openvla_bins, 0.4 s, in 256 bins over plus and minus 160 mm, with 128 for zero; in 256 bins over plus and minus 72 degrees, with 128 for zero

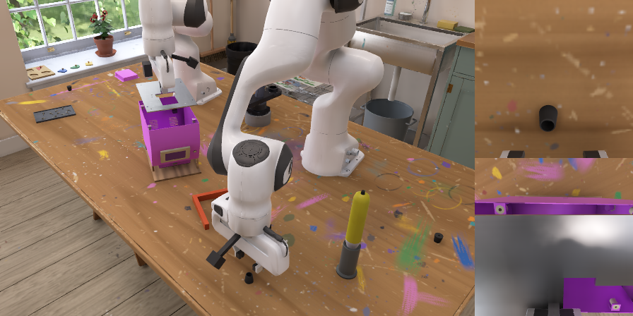R -220 -211 1215, 0 84 54, 34 51 -79, 8. L 24 224 899, 0 84 54, -69 -39 61, 42. Camera 735, 0 -84 -54

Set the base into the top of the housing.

129 129 127 128 129 129 0 128 128 128 128 128 128 134
